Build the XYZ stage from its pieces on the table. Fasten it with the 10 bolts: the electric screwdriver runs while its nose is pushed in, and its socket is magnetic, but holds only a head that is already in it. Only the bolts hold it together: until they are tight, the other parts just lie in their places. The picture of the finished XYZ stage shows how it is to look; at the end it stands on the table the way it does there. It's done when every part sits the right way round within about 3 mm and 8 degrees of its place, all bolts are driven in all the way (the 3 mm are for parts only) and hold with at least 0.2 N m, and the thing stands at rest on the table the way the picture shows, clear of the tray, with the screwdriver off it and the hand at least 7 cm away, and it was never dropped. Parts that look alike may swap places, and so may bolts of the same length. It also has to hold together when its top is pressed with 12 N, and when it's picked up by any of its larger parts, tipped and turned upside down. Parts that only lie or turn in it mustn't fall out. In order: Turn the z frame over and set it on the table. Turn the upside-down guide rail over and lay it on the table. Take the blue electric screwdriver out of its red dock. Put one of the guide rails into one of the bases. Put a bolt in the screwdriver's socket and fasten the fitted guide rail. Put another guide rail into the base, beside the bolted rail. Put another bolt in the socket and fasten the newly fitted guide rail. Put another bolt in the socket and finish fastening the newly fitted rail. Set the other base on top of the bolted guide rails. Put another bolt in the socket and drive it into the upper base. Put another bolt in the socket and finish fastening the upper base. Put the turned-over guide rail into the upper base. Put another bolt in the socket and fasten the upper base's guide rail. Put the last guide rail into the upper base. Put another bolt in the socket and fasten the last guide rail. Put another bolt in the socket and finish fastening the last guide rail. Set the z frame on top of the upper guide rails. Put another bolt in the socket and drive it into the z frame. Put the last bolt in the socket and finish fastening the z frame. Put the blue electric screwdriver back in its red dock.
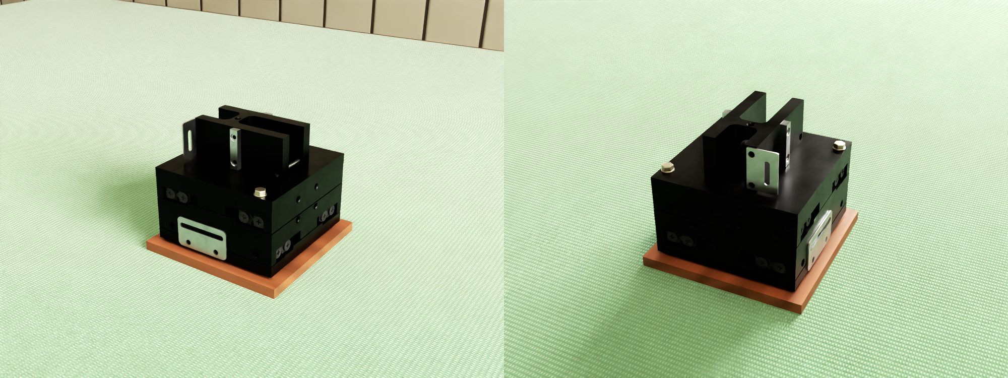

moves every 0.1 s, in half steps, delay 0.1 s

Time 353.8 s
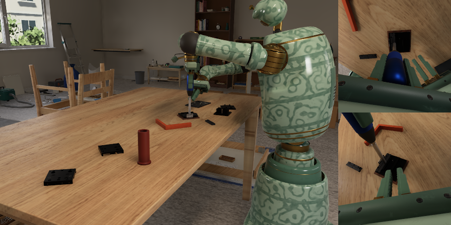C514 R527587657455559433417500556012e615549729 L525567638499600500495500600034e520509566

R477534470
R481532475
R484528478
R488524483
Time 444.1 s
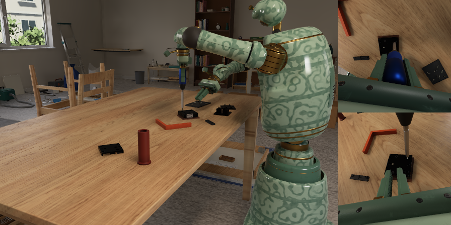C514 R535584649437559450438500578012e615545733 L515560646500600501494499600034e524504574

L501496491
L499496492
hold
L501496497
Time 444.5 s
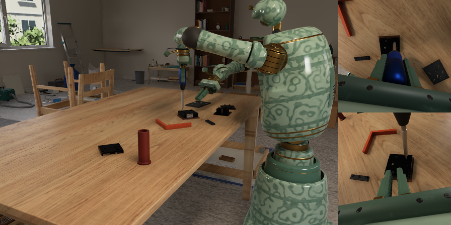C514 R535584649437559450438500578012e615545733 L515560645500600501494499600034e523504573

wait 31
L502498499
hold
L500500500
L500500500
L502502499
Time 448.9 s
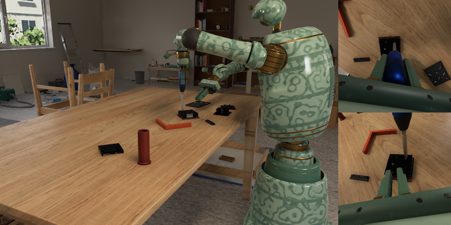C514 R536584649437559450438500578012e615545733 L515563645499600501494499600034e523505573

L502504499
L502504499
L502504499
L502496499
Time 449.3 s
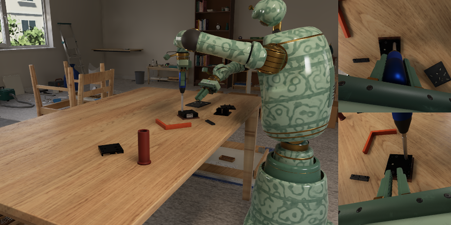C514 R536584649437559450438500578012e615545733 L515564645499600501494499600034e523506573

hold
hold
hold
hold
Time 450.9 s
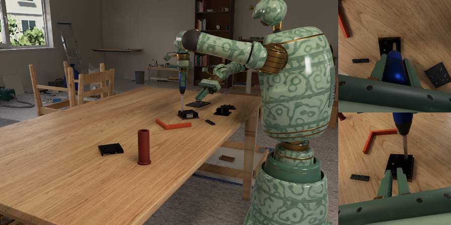C514 R536584649437559450438500578012e615545733 L515565645499600501494499600034e522507573

hold
L500516500
hold
L500516500
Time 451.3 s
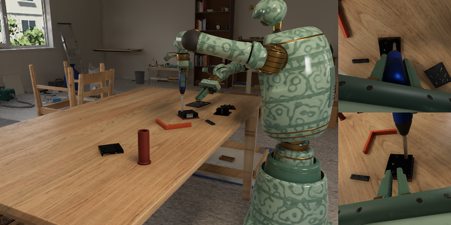C514 R536584649437559450438500578012e615546733 L515566645499600501494499600034e522507573

hold
hold
L500516500
hold
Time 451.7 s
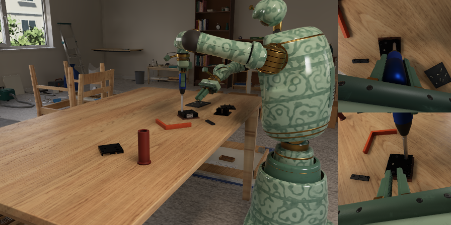C514 R536584649437559450438500578012e615545733 L515566645499600501494499600034e522507573

L499516498
L499516498
hold
L500518500
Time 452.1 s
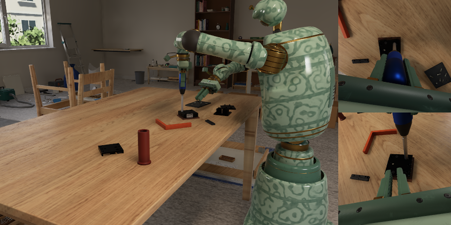C514 R536584649437559450438500578012e615545733 L515566645499600501494499600034e522507573

hold
L500516500
hold
hold
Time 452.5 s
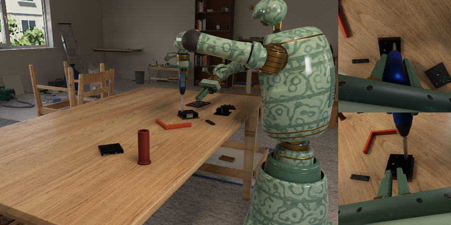C514 R536584649437559450438500578012e615545733 L515566645499600501494499600034e522507573

L499516498
hold
L500518500
hold
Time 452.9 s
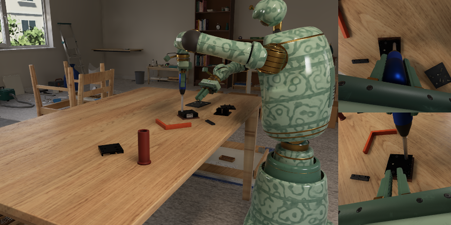C514 R536584649437559450438500578012e615545733 L515566645499600501494499600034e522507573

L500516500
hold
L499516498
hold
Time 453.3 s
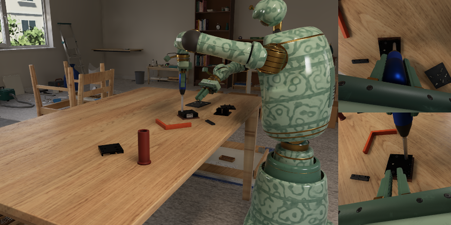C514 R536584649437559450438500578012e615545733 L515566645499600501494499600034e522507573

L500518500
hold
hold
L499516498
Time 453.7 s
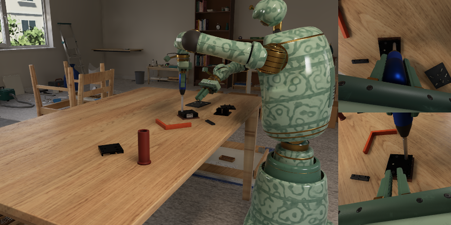C514 R536584649437559450438500578012e615545733 L515566645499600501494499600034e522507573

hold
hold
L500516500
L500518500
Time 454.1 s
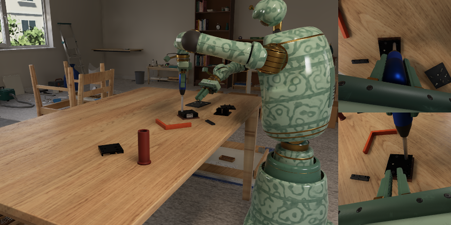C514 R536584649437559450438500578012e615545733 L515567645499600501494499600034e522508573

hold
hold
hold
hold
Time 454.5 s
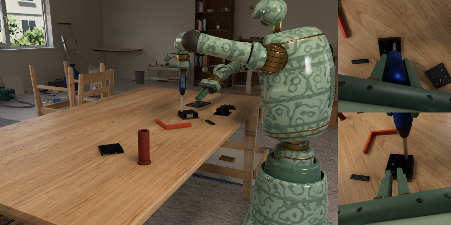C514 R536584649437559450438500578012e615545733 L515567645499600501494499600034e522508573

hold
hold
hold
hold
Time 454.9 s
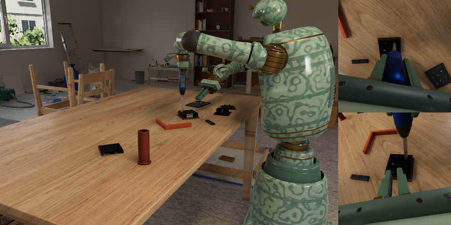C514 R536584649437559450438500578012e615545733 L515567645499600501494499600034e522508573

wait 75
R495504498
R488512491
R479522482
R468530475
R465534474
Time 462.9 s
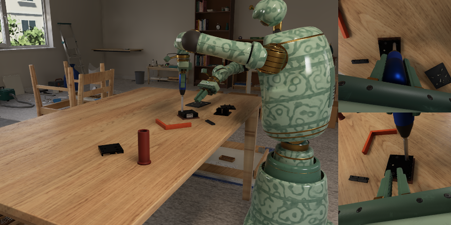C514 R534586647437559450438500578012e613547731 L515567645499600501494499600034e522508573

R469532477
R474530481
R478528485
R483524487
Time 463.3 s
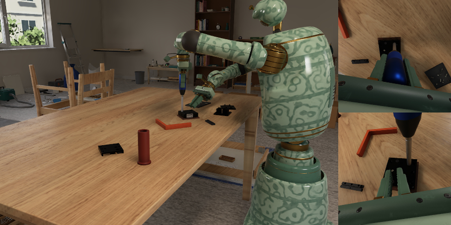C514 R527593642437559450438500578012e608552725 L515567645499600501494499600034e522508573

R488518491
R494512496
R497508499 L500514500
L499510498
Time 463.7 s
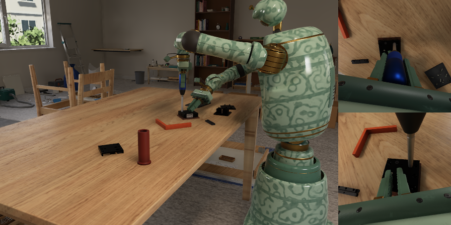C514 R525597640437559450438500578012e606555722 L515567645499600501494499600034e522508573

L499506498
L499496498
L499484498
L499472498
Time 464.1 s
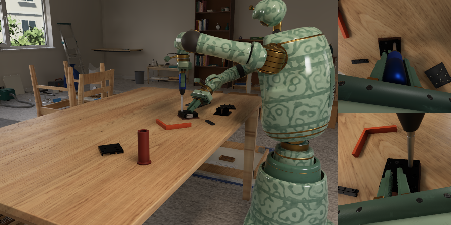C514 R524597640437559450438500578012e606555722 L515566645499600501494499600034e522507573

L501456497
L501448496503500497500
L497452492507500491500
L493460487512500485500
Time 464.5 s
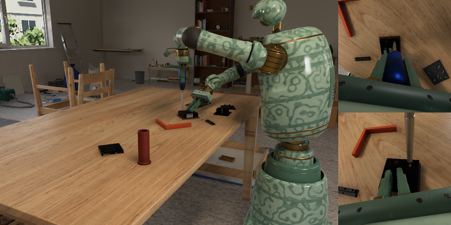C514 R524597640437559450438500578012e606555722 L515559644500600502494498600034e523503572

R504498501 L490464484516500479500
R508492504 L489468481519500476500
R509482507 L486470479520500474500
R515474512e508476516 L486472479522500473500
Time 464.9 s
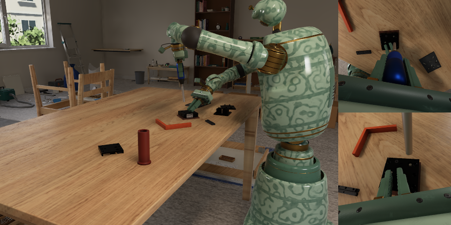C514 R525597641437559450438500578012e606555723 L513551641514598512493489599034e522504565

R520468514 L489472481522500473500
R526462519 L491474480519500476500
R531460523 L492478484516500479500
R533460533506496500503 L493480487513500483500
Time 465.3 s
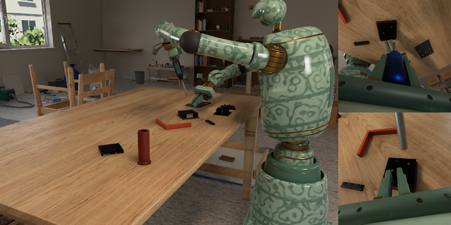C514 R529591644437559450438500578012e609550727 L510546637532591527490475596034e521508557

R532464542515492499500 L495486491509500488500
R527474554525484500497 L498492494504500494500
R522486569539472497495
R513496585549462495500
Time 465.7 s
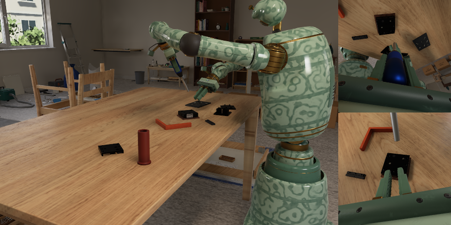C514 R535584653439564452434493574008e615540734 L509543635540586533487470594034e521510555

R507504597557454495500
R504510602559448492500
R505510604557444488500 L502496499502500499500
R507510606554440485500
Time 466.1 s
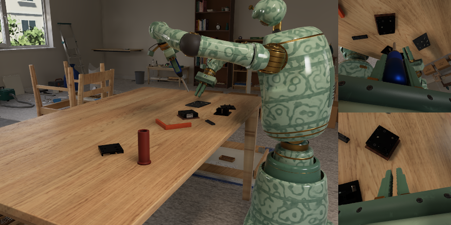C514 R537584672455582464414472543010e616522736 L509544635540586533487470594034e521510555

R506508608551436482500
R506508608548434479503
R505508604543434477503
R505512594536440477496
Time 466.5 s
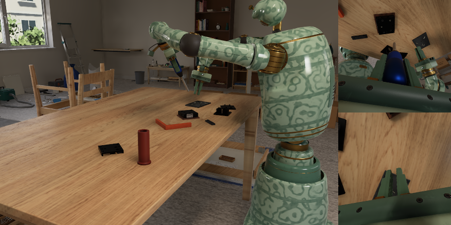C514 R538586694478596481403476491013e613513734 L509543635540585533487469594034e521510554

R506518583531448479500
R506522566523460481500
R505526545514472486500
R502524523508484493500
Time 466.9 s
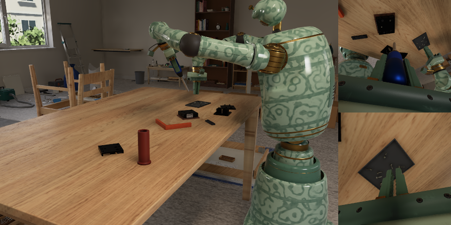C514 R539589711497600496412495453007e607510729 L509543635540585533487469594034e521510554

R501518508
R501510502
hold
hold
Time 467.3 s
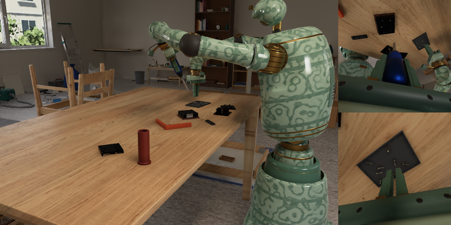C514 R539594714500600499415500447007e605512728 L509543635540585533487469594034e521510554

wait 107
R502502499
R502506499
R500514500
R497520499
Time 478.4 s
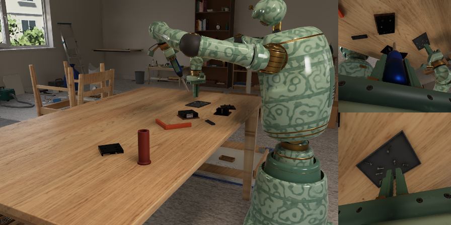C514 R539595714500600500415500447007e605512728 L509543635540585533487469594034e521510554

R497526499
R499526498
R500528500
R500526500
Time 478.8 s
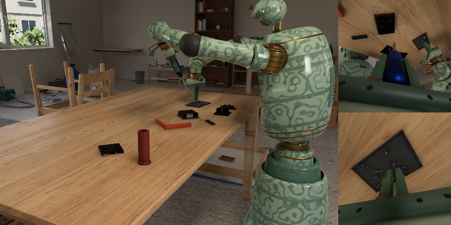C514 R538600714500600500415500447007e603516728 L509543635540585533487469594034e521510554

R500524500
R502518499
R502510499
R503504501
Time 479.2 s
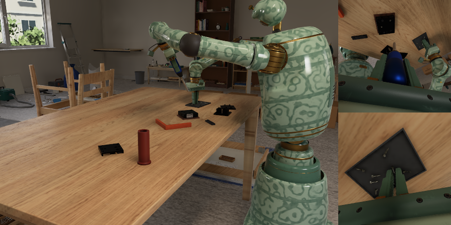C514 R538605714500600500415500447007e602519727 L509543635540585533487469594034e521510554

hold
hold
R502500499500500500497
hold
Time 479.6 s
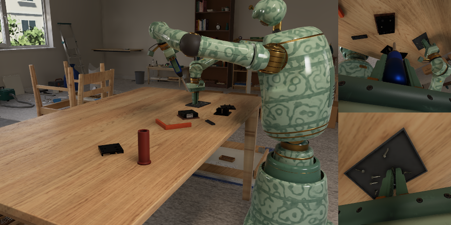C514 R538605714500600500415500447007e602519727 L509543635540585533487469594034e521510554

hold
hold
R502500499500500500497
hold
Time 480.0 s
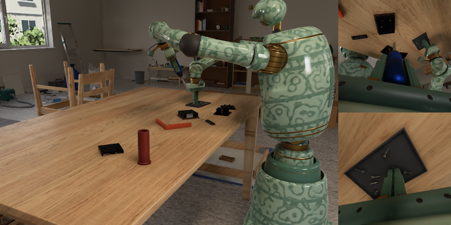C514 R538606714500600500415500447002e602519727 L509543635540585533487469594034e521510554

hold
R502500499500500500505
hold
hold
hold
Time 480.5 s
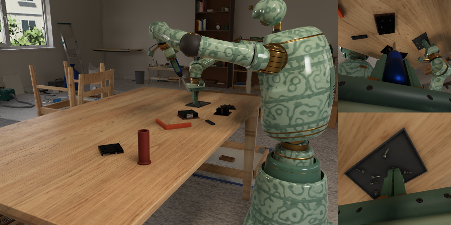C514 R538606714500600500415500447002e602519727 L509543635540585533487469594034e521510554

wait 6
R502496499
R502490499
R499476498
R499462492499504503500
R498452477494516506500
